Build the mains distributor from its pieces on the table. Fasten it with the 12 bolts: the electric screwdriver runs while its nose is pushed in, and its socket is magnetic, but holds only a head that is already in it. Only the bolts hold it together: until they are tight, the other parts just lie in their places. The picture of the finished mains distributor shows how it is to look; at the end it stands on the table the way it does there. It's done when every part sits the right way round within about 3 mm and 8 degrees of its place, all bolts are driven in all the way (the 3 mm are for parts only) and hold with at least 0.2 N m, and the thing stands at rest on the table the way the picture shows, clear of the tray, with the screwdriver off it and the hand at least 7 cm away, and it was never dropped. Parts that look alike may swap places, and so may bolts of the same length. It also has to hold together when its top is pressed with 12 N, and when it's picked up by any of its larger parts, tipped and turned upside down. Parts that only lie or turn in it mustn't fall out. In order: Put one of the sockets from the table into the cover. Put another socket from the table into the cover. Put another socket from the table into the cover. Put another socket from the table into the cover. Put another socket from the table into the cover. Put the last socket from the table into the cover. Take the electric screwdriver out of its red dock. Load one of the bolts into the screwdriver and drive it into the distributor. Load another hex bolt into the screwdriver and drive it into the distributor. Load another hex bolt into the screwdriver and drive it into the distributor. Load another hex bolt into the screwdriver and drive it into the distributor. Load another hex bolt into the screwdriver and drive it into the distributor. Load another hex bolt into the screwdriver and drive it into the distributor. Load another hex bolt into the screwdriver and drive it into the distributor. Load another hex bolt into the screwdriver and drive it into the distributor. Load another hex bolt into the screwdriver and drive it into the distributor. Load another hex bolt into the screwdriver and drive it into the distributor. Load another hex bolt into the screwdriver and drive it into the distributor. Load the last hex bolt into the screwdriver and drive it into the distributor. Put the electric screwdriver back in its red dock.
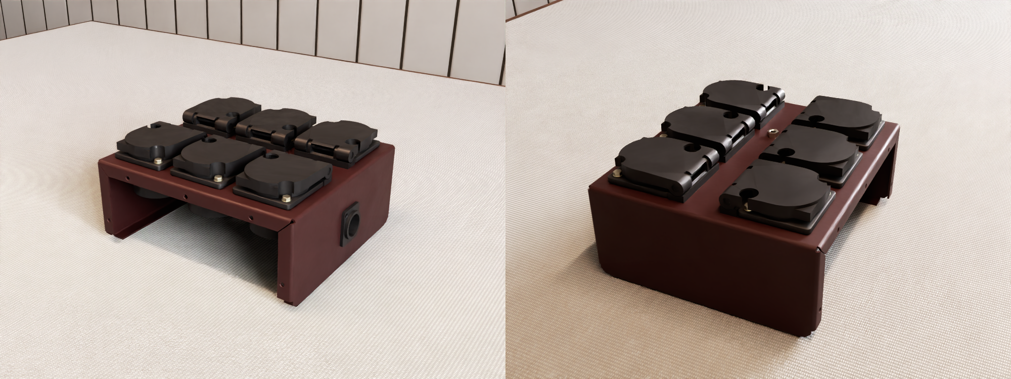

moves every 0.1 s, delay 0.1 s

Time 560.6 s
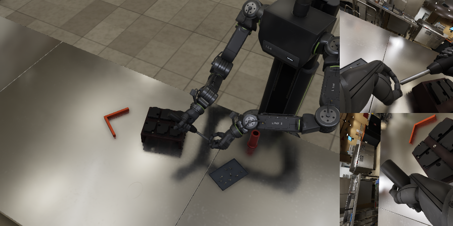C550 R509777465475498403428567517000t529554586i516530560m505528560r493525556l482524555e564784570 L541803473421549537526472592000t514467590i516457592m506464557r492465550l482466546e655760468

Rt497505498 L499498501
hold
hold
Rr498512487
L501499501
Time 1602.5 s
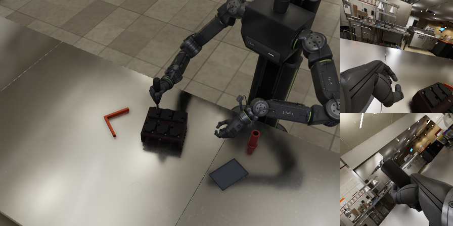C550 R488764500517495402402487484000t529553586i516530559m504529559r492525555l482525553e528788615 L548780470427561530533493594003t514472590i515449592m505463562r492466555l482467550e663758475

R527456502500495500500 L526482488478508491500
R543470504500492500500l499509484 L526482488478508491500
R558484505500490500500 L527481489478507491500e520478499
R564490505500489501500 L528481489478507490500
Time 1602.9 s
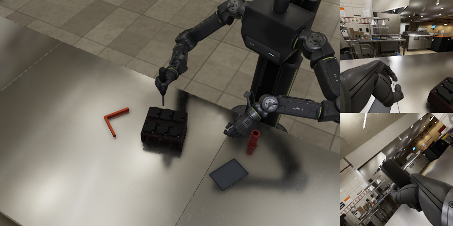C550 R498751500522494403403487479000t529553586i516530559m504529559r492525555l482525553e522780618 L557775466436575519542513590003t514472590i515449592m505463562r492466555l482467550e670751474

R566493505500489501500e501503506 L528481489478507490500
R565495505501488501500r499512488 L528482488478508491500
R565496505501488500500m500509490 L528482488478508491500
R565497504500488500500 L528482489478507491500
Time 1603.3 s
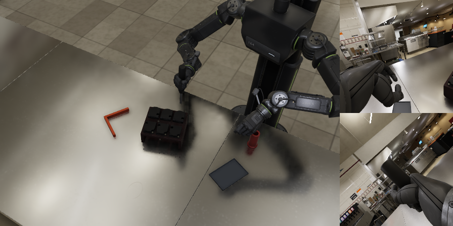C550 R519749502534494406407487467000t529553586i516530559m504529559r492525555l482525553e522782620 L566769461446584503551530581003t514472590i515449592m505463562r492466555l482467550e677744474

R566499504500488500500 L527481490478507491500
R566500504500488500500e509509493 L526481490478507491500
R566502504500488500500l500510485 L525482490479507491500
R566503505500488500500 L523483490480507491500
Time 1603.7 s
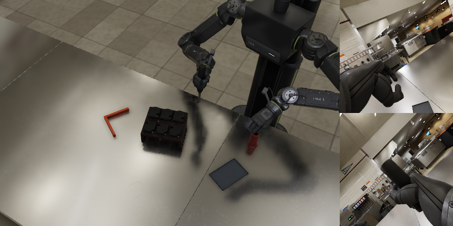C550 R541749503546494411411487455000t529553586i516530559m505529559r493525555l482525553e525785619 L576763456454588485561543566003t514472590i515449592m505463562r492466555l482467550e685740476

R559511504500489501500e515514492 L520486492484505493500
R550519504500491501500 L515490495488504495500
R533524503500494501500 L509493498492502497500
R518524503
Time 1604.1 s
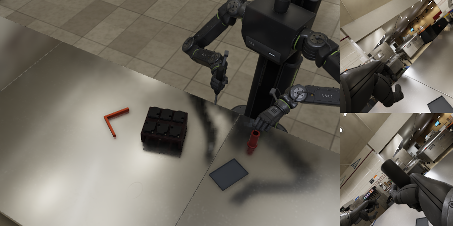C550 R561753504555494417417487446000t529553586i516530559m505529559r493525555l482525553e531790616 L582759453460587472568549554003t514472590i515449592m505463562r492466555l482467550e691737479

R507517502
R502509502501499500500i502507489e501501503
R500503501
hold
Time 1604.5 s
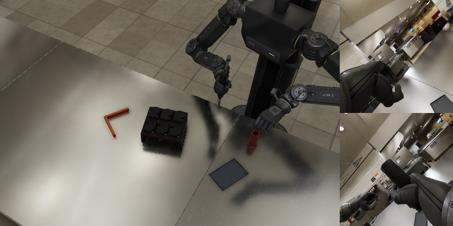C550 R564758504557494418418487444000t529553586i517530559m505529559r493525555l482525553e536794618 L583758453460587470569550553003t514472590i515449592m505463562r492466555l482467550e692737479

hold
Rt499502499
Ri501508489
B500501501
B499506510
B498516527
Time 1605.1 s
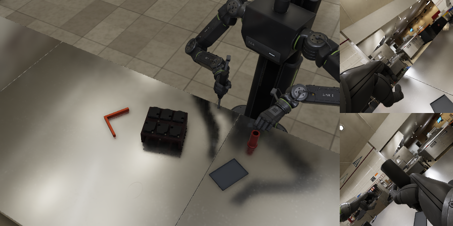C550 R564759504557494418418487444000t530553586i517530559m505529559r493525555l482525553e535794618 L583758453460587470569550553003t514472590i515449592m505463562r492466555l482467550e692737479

L503500500 B496526545
B494533557
Ri500508489 B493536562
B493535560
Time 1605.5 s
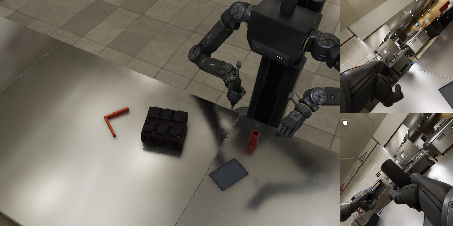C550 R582759491566494425425487435000t530553586i517530559m505529559r493525555l482525553e541794601 L607758443464587466563549560003t514472590i515449592m505463562r492466555l482467550e713737481

L499498503 B495529550
B497519533
B499508514
hold
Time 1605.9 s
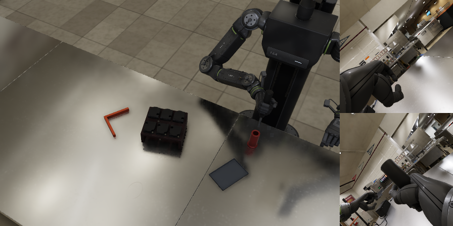C550 R609759478576494435435487425000t529553586i516530559m505529559r493525555l482525553e551794582 L641758434469587461553550569003t514472590i515449592m505463562r492466555l482467550e739737487

hold
hold
hold
Ri501508489
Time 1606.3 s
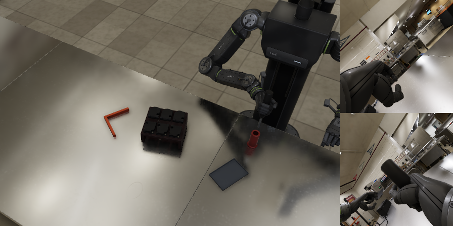C550 R608759479576494436436487425000t529553586i516530559m505529559r493525555l482525553e552794581 L640758434470587461553550569003t514472590i515449592m505463562r492466555l482467550e739737488

hold
hold
hold
R500499502
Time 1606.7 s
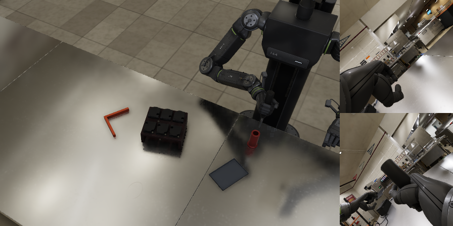C550 R609759478576494436436487425000t529553586i516530559m505529559r493525555l482525553e552794581 L641758434469587461553550569003t514472590i515449592m505463562r492466555l482467550e740737488

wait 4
Ri502508489
hold
Rr499512489
hold
R499501501
R498507501
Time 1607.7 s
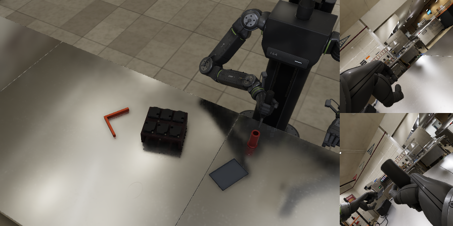C550 R609759478576494436436487425000t530553586i517530559m505529559r493526555l482525553e552794581 L641758434469587461553550569003t514472590i515449592m505463562r492466555l482467550e740737488

R496513500i501508489
R496515501500500500500
R497513501
R498508501
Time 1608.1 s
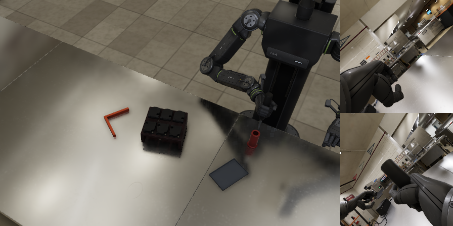C550 R608762478576494436436487425000t530553586i517530559m505529559r493526555l482525553e553795583 L641758434469587461553550569003t514472590i515449592m505463562r492466555l482467550e740737488

hold
Rr498511488
Ri500508489
R500499502
hold
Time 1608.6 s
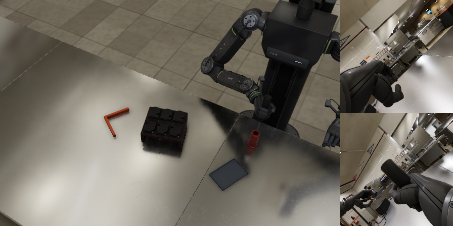C550 R608764478576494436436487425000t529553586i516530559m505529559r492525555l482525553e554796584 L641758434469587461553550569003t514472590i515449592m505463562r492466555l482467550e740737488

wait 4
Ri501508489
hold
hold
R499502502
R497509502
R496518502
R497527502
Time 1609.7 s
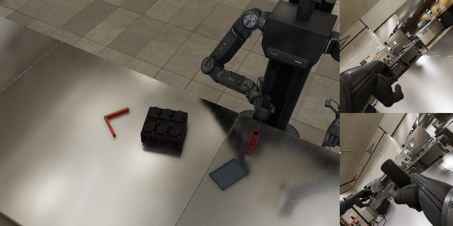C550 R607766478576494436436487425000t529553586i516530559m505529559r492525555l482525553e554796585 L641758434469587461553550569003t514472590i515449592m505463562r492466555l482467550e740737488

R499533503
R500535503
R501534502i502508489
R500532502
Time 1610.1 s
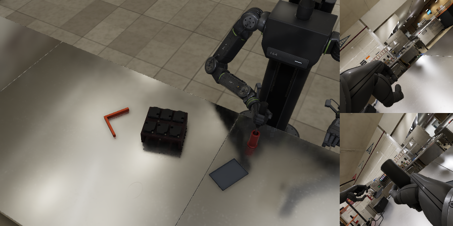C550 R607777479577494436436487424000t529553586i516530559m505529559r492525555l482525553e560800590 L641758434469587461553550569003t514472590i515449592m505463562r492466555l482467550e740737488

R500528501m499509491r499512488
R500522501
R500517501
R500513501i501508489
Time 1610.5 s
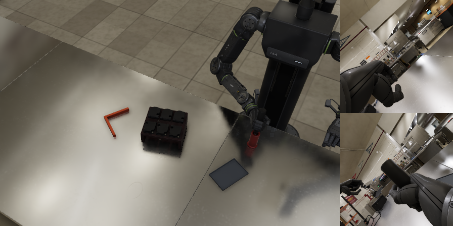C550 R607786478577493436436487424000t530553586i517530559m504529559r493525555l482525553e567804594 L641758434469587461553550569003t514472590i515449592m505463562r492466555l482467550e739737488

R500509502l499510486
R500505502
Rm500509490
R500501502
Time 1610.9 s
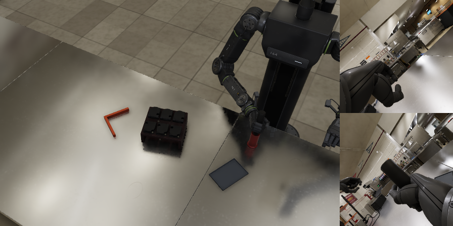C550 R607789478577494436436487424000t530553586i517530559m504529559r493525555l482525553e570805595 L641758434469587461553550569003t514472590i515449592m505463562r492466555l482467550e739737488

hold
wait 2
Ri500503496m500503496r499506494l499506493
Rt499500502i500501502m500503498
Rt499489510i500502522m500501508r499503501l501503496
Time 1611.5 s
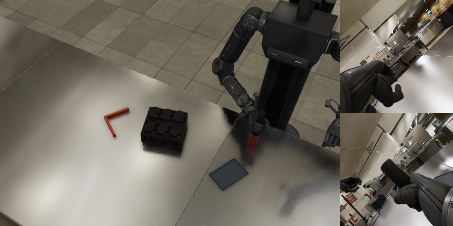C550 R607790478577494436436487424000t530553587i517530560m504529560r492526557l481526554e570805595 L641758434469587461553550569003t514472590i515449592m505463562r492466555l482467550e740737488

Rt492463520i501521542m500518534r499507521l501501507
Rt487449516i504549542m499541543r497530542l498515529
R500499502t488458507i502552522m499556532r496559540l496545534
Rt490472497i499532502m499538512r498555521l494556520
